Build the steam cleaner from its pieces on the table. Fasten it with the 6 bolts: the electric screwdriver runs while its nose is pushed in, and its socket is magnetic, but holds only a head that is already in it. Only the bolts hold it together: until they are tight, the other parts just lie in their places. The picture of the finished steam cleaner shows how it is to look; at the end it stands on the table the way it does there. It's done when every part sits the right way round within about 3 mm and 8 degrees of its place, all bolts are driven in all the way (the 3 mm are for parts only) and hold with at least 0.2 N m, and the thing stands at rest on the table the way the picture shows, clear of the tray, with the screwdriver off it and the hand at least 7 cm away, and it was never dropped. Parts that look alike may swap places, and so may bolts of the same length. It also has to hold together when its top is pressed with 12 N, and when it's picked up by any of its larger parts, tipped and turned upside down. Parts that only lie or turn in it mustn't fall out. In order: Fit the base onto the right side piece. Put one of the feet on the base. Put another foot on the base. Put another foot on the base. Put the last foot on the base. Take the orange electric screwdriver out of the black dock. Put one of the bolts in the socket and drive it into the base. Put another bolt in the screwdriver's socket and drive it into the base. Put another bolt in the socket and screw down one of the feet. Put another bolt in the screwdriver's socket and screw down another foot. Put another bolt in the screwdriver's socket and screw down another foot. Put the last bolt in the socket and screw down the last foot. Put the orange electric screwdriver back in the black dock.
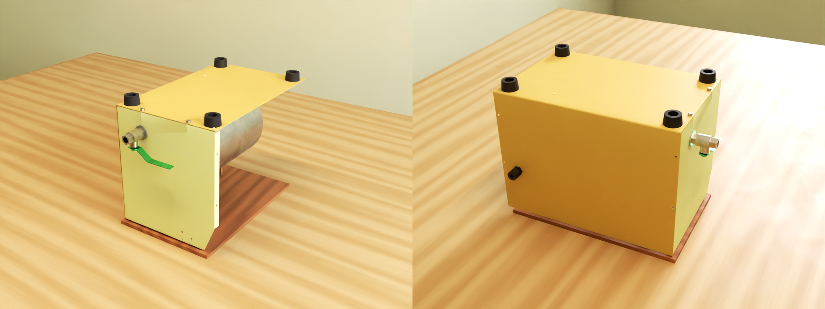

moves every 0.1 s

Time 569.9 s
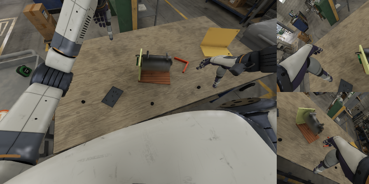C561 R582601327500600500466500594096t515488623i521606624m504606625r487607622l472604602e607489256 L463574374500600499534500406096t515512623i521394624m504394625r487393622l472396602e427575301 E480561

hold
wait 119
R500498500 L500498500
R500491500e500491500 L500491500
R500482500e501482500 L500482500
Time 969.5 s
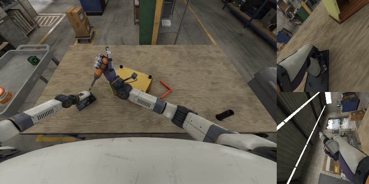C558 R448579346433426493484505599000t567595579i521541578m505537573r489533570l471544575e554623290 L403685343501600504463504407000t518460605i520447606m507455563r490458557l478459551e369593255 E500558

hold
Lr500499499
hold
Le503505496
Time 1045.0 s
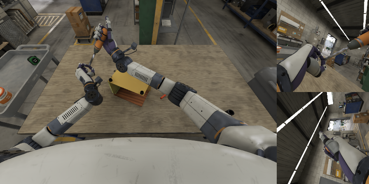C558 R447560375433426492486503599000t567594579i521539576m505534571r489531567l472542574e548602309 L425612365503526597583553484000t518460607i519447607m507455563r490457556l478458551e390619253 E500558

L501498500
hold
hold
Lt501495497i501503498
Lt500498499i500501499
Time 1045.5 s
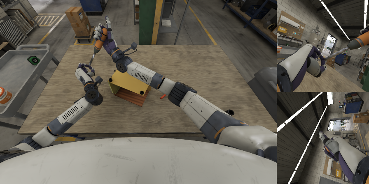C558 R447560375433426492486503599000t567594579i521539576m505534571r489531567l472542574e548602309 L425612365503526597583553484000t518460607i519447607m507455563r490457556l478458551e390619253 E500558

L501499500t500501500i500499500
Lt500504500i499497500
Lt500506501i499495500
Ri500500495 Lt500507500i499493500m500501505r500501502l500500503
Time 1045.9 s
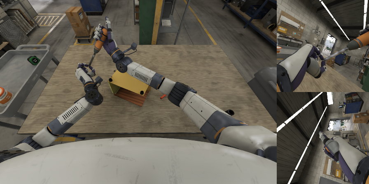C558 R447560375433426492486503599000t567594579i521539576m505534571r489531567l472542574e548602309 L425611365503525597583553484001t518464607i519443607m507455563r490457556l478458551e390619253 E500558

Lm500502507r500502506l500501503
Li500498501m499502507r500501504l501502506
Lt499500500m499500506l500501503
Lt500499500m500500505r500500502l500500503
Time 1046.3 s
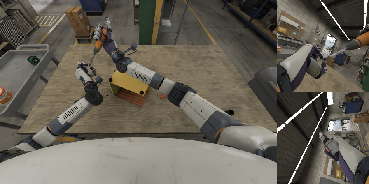C558 R447560375433426492486503599000t567594579i521539576m505534570r489531567l472542574e548602309 L425611365503525597583553484005t518468607i518439608m506457572r490459561l478460556e391619253 E500558

Lm500500502l500500502
Lm500500502r500500502
Lr500500502
Lr500500502l501500501
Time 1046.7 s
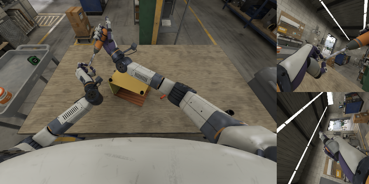C558 R447560375433426492486503599000t567594579i521539576m505534570r489531567l472542574e548602309 L425611365503525597583553484004t518467607i518439608m506457574r490459564l478460558e391619253 E500558

Lr500500502
hold
Lr500501501l500501501
hold
Lr500501501
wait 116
R502496500 L496505498
R505492501 L491514496500502501500
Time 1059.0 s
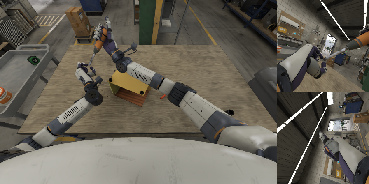C558 R447560375433426492486503599000t567594579i521539576m505534570r489531567l472542574e548602309 L425612365503525597583553484004t518467607i518439608m506457574r490460566l479461560e390619253 E500558

R510489502500500499500 L489521494499505504500
R514487500 L492524494499510508500
R519487498500501498500 L496522496499513510500
R524487495501502497500 L499522498499515511500
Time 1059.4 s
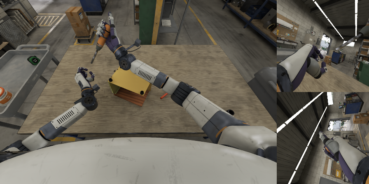C558 R453555376432427493486503599000t567594579i521539576m505534570r489531567l472542574e553603309 L422621363511527596575560474004t518467607i518439608m506457574r490460566l479461560e384614248 E500558

R527488493502502495500 L501519499499515511500
R528488492502502495500 L501519499498515511500
R528489491501502495500 L501519499498515511500
R528491490501503496500 L500518500498515511500
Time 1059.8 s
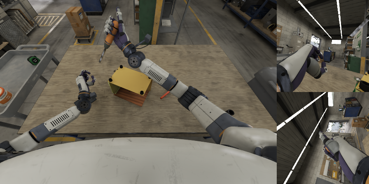C558 R463551373427432494489502599000t567594579i521539576m505534570r489531567l472542574e562608305 L423629363526532591558570459004t518467607i518439608m506457574r490460566l479461560e378607247 E500558

R529491490502503495500 L500518499499515512500
R528492490502502495500 L500517499499515512500
R528492491502502495500 L501517498499515511500
R527493491502502495500 L501515499498515511500
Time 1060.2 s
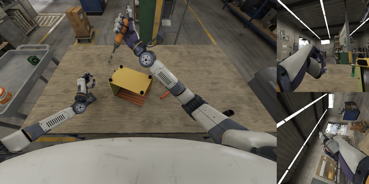C558 R474548369422437495493501600000t567594579i521539576m505534570r489531567l472542574e567615298 L424636362539539584537577447004t518467607i518439608m506457574r490460566l479461560e374602248 E500558

R528493491502503495500 L501515499498515511500
R528494491501503495500 L501515500498515511500
R529496490501503495500 L501515500499515511500
R529497490502502495500 L501514499499515512500
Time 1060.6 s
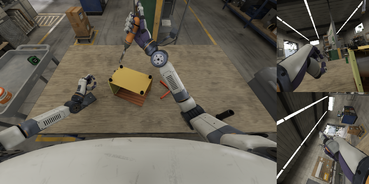C558 R486547366418443497497499600000t567594579i521539575m505534570r489531567l472542574e567622289 L425643362548547574513579440004t518467607i518439608m506457574r490460566l479461560e372598252 E500558

R530498490502502496500 L502513499499515512500
R530498491502502496500m500502493 L502512499498515511500
R529499490501502495500 L501512499498515511500
R528499490501502495500 L500512499498515511500
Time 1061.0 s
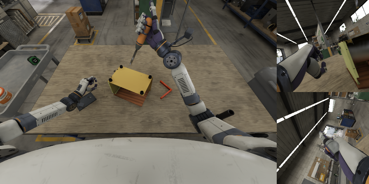C558 R496547363415448498500497600000t567594579i521539575m505534570r489531567l472542574e577623285 L425648361553556563491578439004t518467607i518439608m506457574r490460566l479461560e370593257 E500558

R528500490501502495500 L501512500499515511500
R527500491502502495500 L502512501499515511500
R528501492502503494500 L502511501499515512500
R529502491502503494500 L502511500498515512500
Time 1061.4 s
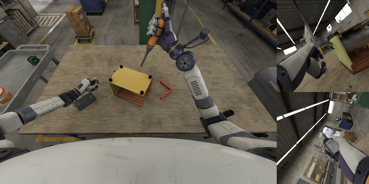C558 R509547359411455501503495600000t567594579i521539575m505534570r489531567l472542574e588621280 L426654360556567550463573443004t518467607i518439608m506457574r490460566l479461560e370590264 E500558

R530503490502502495500 L502510499498515511500
R529504490502502495500 L503510499498515511500
R528504490501502495500 L503509500499515512500
R528505490501502495500 L504509500499515512500
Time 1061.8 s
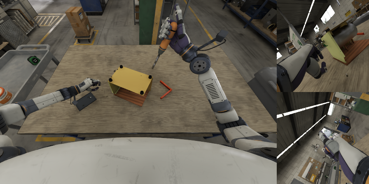C558 R520549355408461503506493600000t567594579i521539575m505534570r489531567l472542574e603616274 L427658360553576537441564451004t518467607i518439608m506457574r490460566l479461560e372587272 E500558

R527507491501502495500 L503509500498515511500
R528507492502503494500 L503509500498515511500
R527508492502502494500 L502508500498515511500
R526508491502502495500 L503507499499515512500
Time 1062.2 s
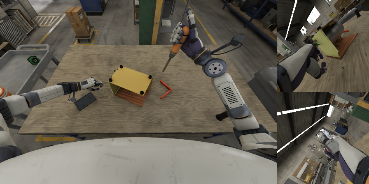C558 R531553352406468506509491599000t567594579i521539575m505534570r489531567l472542574e613612264 L428662359547585524423553464004t518467607i518439608m506457574r490460566l479461560e375585280 E500558

R525509490501502495500 L503507500499515512500
R526510491501502495500 L503506500499515511500
R526511492502502495500 L502506500498515511500e512490523
R526512493502502496500 L503506499498515512500
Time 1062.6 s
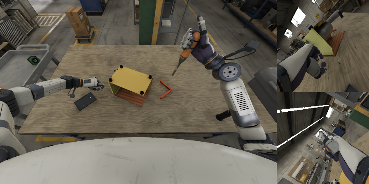C558 R542557348404473508512488599000t567594579i521539575m505534570r489531567l472542574e613615255 L428665359537592514410539480004t518467607i518439608m506457574r490460566l479461560e379582288 E500558

R524512493501502495500 L504506500498515512500
R522511493501502495500 L503506499498515511500
R519510492501501496500 L504505499499515511500
R518509492501501497500 L504504499499515511500
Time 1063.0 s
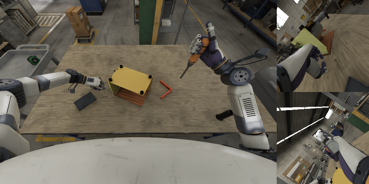C558 R550561346403478510514486598000t567594579i521539575m505534570r489531567l472542574e612617247 L429667358526596507404526497004t518467607i518439608m506457574r490460566l479461560e384578296 E500558

R516508493501501497500 L504504499499514511500
R514508495501501497500 L503503499498513511500
R512507497501501497500 L503502499499511509500
R510506497500501497500 L503502500499510508500
